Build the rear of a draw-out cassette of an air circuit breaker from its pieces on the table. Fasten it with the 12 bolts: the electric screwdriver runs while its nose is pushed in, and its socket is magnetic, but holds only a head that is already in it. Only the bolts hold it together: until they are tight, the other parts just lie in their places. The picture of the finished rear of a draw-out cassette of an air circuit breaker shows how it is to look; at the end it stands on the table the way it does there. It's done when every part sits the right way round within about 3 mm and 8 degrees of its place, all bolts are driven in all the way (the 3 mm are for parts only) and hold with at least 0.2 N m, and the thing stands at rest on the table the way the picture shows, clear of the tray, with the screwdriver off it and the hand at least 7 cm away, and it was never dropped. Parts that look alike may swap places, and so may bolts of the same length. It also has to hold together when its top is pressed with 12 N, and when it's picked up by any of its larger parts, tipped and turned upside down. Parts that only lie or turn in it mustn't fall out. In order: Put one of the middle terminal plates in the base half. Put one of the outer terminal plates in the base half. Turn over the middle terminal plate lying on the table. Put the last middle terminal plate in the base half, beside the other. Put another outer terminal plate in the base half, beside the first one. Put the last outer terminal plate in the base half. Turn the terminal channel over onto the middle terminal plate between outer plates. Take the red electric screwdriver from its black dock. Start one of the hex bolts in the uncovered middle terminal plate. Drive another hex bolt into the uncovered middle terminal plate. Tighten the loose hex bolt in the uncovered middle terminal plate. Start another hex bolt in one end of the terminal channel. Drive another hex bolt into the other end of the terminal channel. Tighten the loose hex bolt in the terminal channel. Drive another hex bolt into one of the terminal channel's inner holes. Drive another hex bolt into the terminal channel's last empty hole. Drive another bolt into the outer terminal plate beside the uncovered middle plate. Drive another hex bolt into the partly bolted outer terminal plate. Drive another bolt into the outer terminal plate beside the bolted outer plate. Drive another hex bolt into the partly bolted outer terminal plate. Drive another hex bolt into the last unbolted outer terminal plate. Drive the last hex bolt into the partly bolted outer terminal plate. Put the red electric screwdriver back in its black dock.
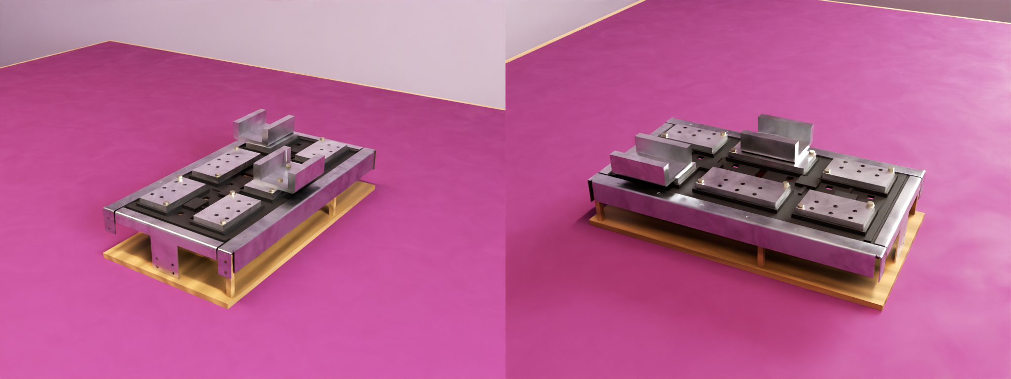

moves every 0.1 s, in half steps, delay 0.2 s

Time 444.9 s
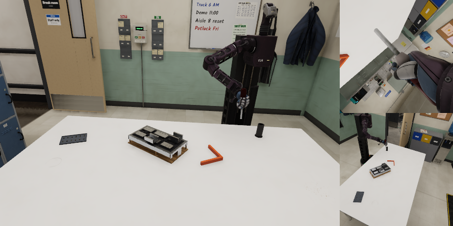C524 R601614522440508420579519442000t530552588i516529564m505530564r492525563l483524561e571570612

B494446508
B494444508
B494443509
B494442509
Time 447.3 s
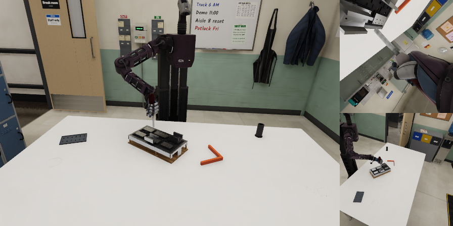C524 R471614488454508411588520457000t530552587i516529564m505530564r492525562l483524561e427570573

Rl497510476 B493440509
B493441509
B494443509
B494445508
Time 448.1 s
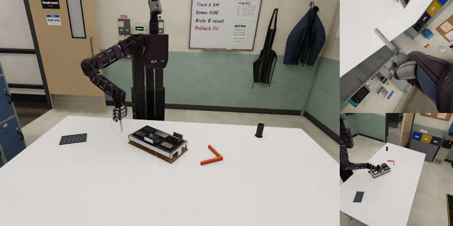C524 R431614473459508409590520461000t530552587i516529564m505530564r492525563l483524561e382570555

B495455507
B495458506
B495459506
B496462506
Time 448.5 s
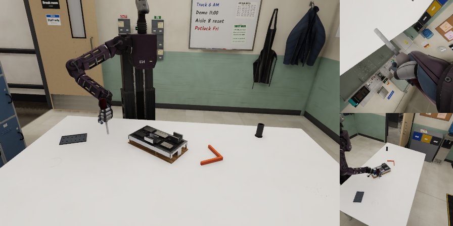C524 R415614466461508408591519463000t530552587i516529564m505530564r492525562l483524561e365570547

B496464506
B496467505
Rt498510494 B496469504
B497472504
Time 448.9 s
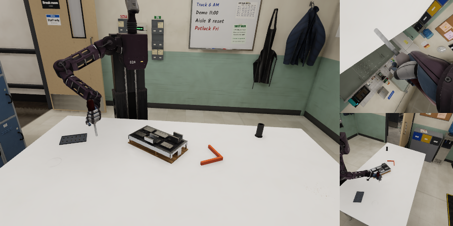C524 R403614461463508408591520465000t530552587i516529564m505530564r492525562l483524561e350570540

B497475504
Rl497510476 B497478504
Rr500508476 B498481503
B498484502
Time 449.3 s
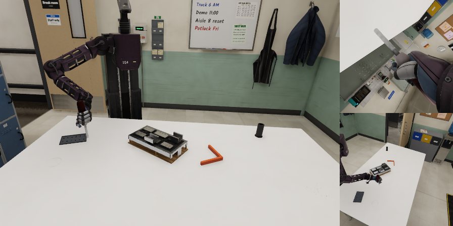C524 R394614457464508407592520466000t530552588i516529564m505530564r492525563l483524561e340570535

B498487502
B499490502
B500493501
Rl498510476 B500496500
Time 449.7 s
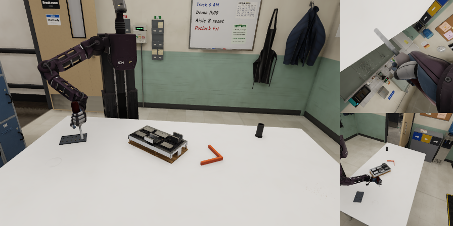C524 R389614455464508407592519466000t530552588i516529564m505530564r493525563l483524561e334570532

hold
hold
hold
hold
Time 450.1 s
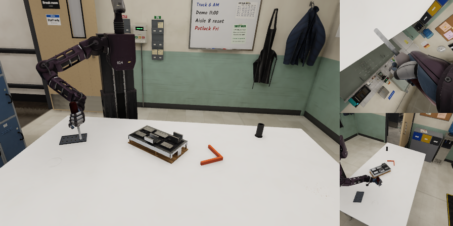C524 R388614454464508407592520466000t530552588i516529564m505530564r493525563l483524561e332570531

hold
Rr499508476
Rt499510494
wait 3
Rl497510476
hold
hold
R499500506502500500500
R496506511506498501500m499505478
R492514520513498503500
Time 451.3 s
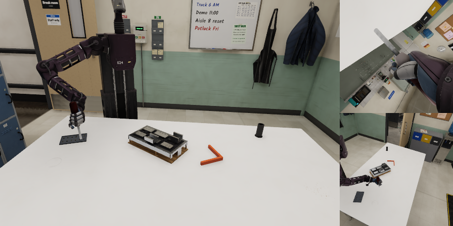C524 R388614454464508407592520466000t530551588i516529564m505530564r492525562l483524561e332570531

R489520531519496504500l498510476
R484528545526494506500
R476534555530492507500
R472540562535492508500
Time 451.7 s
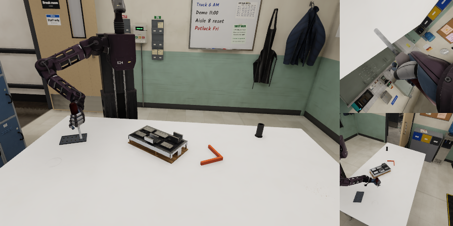C524 R386618458466516407592525471000t530551588i516529564m504530564r492525562l483524561e330568532

R469546567539492507500
R469550567539492509500
R468548565539492509500m500505478
R468546565539492509500
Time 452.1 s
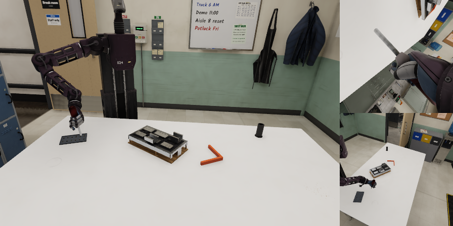C524 R380628471470536412592536483000t530551588i516529564m504530564r492525562l483524561e325561536

R468542565541492509500
R471544567541492509500
R472544564539492509500
R470546563539492509500
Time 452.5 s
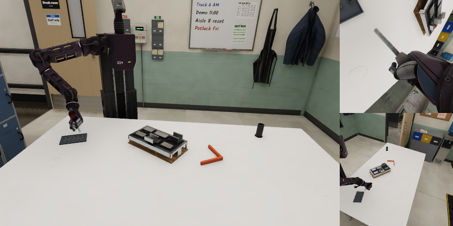C524 R373638484472557423590544500000t530551588i516529564m504530564r492525562l483524561e322556538

R469546559539492507500
R471542552534492506500
R476534545530494507500
R484524537524496505500l497510476
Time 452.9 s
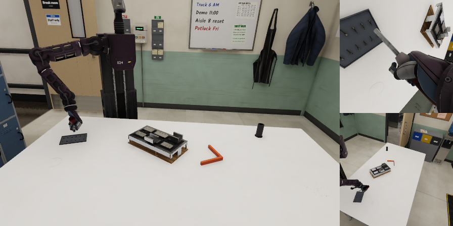C524 R366648497472573438586547517000t530551588i516529563m504530564r492525562l483524561e321554539

R492514527517496504500
R497506515m501506478
R500502508504500501500
Rl498510476
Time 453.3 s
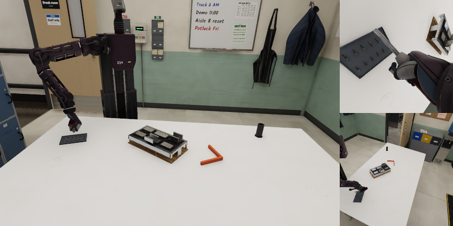C524 R363653504471581448584547527000t530551588i516529563m504530564r492525562l483524561e321554539

hold
hold
hold
hold
Rm500506478
hold
hold
hold
hold
hold
hold
hold
Rm499506478
hold
hold
hold
hold
hold
Rm500506478
hold
hold
hold
Rt498511493
Rm501506478
hold
Ri501509479
hold
hold
hold
hold
Rm500506478
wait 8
Rm499506478
hold
hold
Rt499510494
hold
hold
Rm500506478r500509476
hold
hold
Ri500509479
hold
Rm501506478
hold
hold
hold
hold
Rr499509476
Rm500506478
Rt498511493
hold
hold
hold
hold
hold
hold
Rm499506478
hold
hold
hold
hold
Rr499508476
Rm500506478
hold
hold
hold
Rm501506478
hold
hold
hold
hold
hold
Rt499510494
Rm500506478
hold
hold
hold
hold
R500500498500500502500
R494506493501502504500
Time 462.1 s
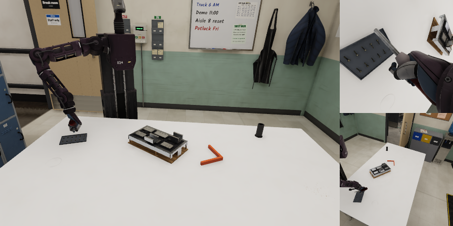C524 R363654504471581449584547527000t530551588i516529563m505530564r492525562l483524561e321555539

R489510490502502508500
R487512487500504510500i501509479
R486514485500504510500t499511493
R478518478501504514500
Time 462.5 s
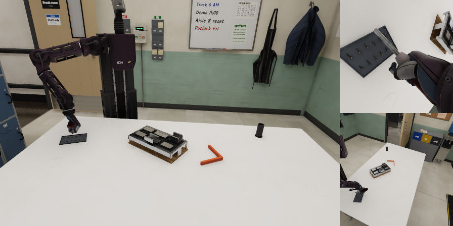C524 R361655502467580450582550527000t530551588i516529563m505530564r492525562l483524561e322556538

R469520474504504518500m499506478
R467524473503504520500
R467524475503504520500
R472524476503502520500
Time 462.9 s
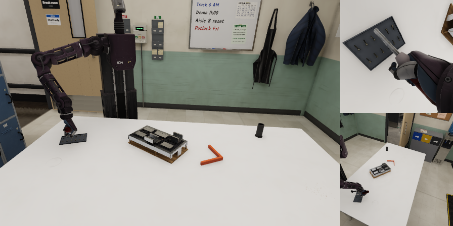C524 R355660497457577453577558525000t530551588i516529563m504530564r492525562l483524561e324559536

R472524476503502520500t498511493
R471524474501502520500m500506478
R478520478500502516500e523520482
R489510488
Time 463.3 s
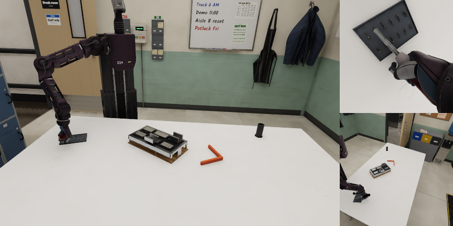C524 R348665492446571455569568525000t530551588i516529563m504530564r492525562l483524561e328565533

hold
hold
Rm501506478
hold
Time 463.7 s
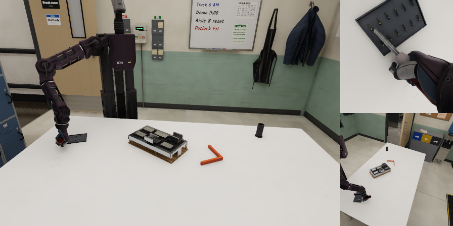C524 R346668489442568455565572524000t530552588i516529563m504530564r492525562l483524561e331568531

hold
Rr500509476
hold
Ri500509479
hold
hold
Rm500506478r499509476
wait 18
R497502503
R493508504
R493510506m499506478
R497506505
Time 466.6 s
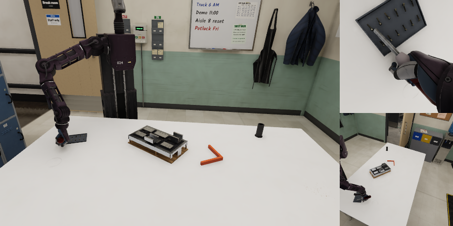C524 R345668489442568455565572524000t530552588i516529563m505530564r493525562l483524561e331568531

R499502504
R501502504
R501500506i501509479m500506478
R501498506
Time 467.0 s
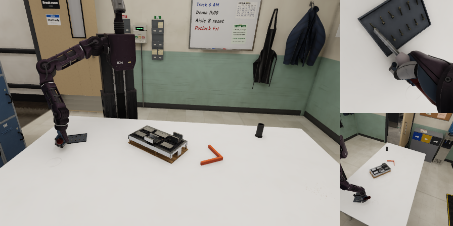C524 R344670490442568455565572524000t530552588i516529563m504530564r493525562l483524561e331569531

R496498507500502498500r499509476
R492498508500506498500
Rm501506478
hold
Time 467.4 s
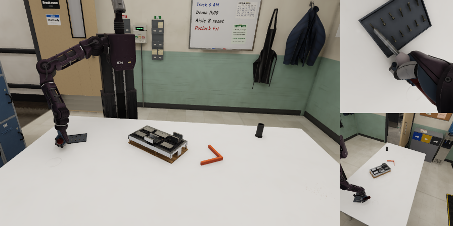C524 R344670491442568455565572524000t530552588i516529563m504530564r493525562l483524561e331568532

R500496502
hold
hold
R502498501
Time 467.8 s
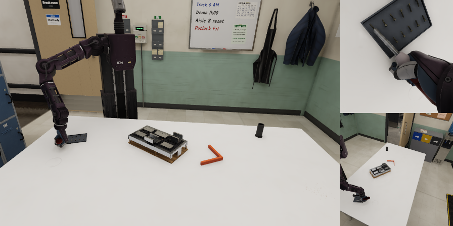C524 R342670492441568457566572523000t530552588i516529563m505530564r492525562l483524561e331568532

hold
hold
Rm500506478
hold
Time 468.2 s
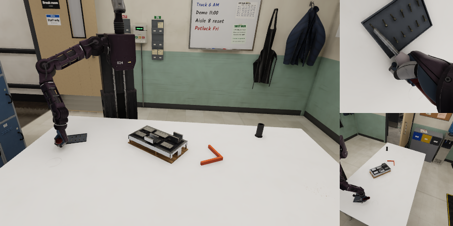C524 R342670492441568457566572523000t530552588i516529563m505530564r492525562l483524561e331568532

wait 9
Ri500509479
hold
hold
hold
hold
hold
R501500504
R497500505498502500500
R491500506498506500500
R487500507498508500500
hold
hold
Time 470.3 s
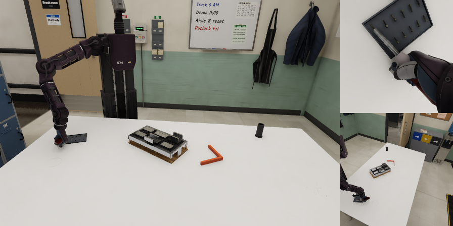C524 R342670492440568458566572521000t530551588i516528563m505530564r492525562l483524561e330568532

Ri501509479
R500498500498500499500
hold
hold
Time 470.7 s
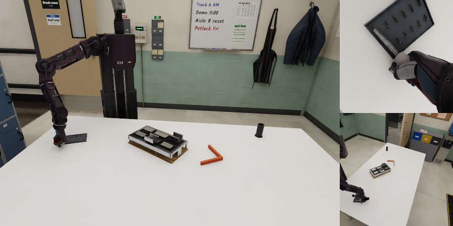C524 R340670493439568459566572520000t530551588i516528563m505530564r492525562l483524561e330568532

R502500501
hold
hold
Rt498511494
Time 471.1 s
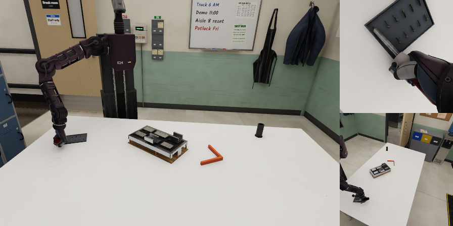C524 R340670493439568459567572520000t530551588i516528563m505530564r492525562l483524561e330568533

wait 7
Rt498511492
hold
hold
Rt498511493
hold
Rm499506478
hold
hold
Rt498510494i500509479
Rm500506478
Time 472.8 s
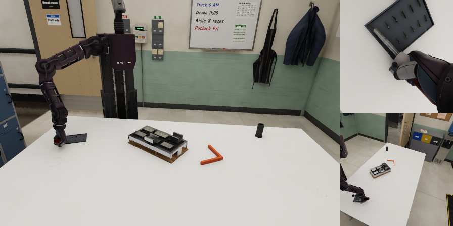C524 R340670493439568459567572520000t530552587i516528563m504530564r492525562l483524561e330568533

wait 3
Rm501506478
hold
Ri501509479
Rt499510494
Rr500509476
R500498502498500499500
hold
R499500504498500500500
R499500502497502503500
R502498500r499509476
R501498498497502503500m500506478
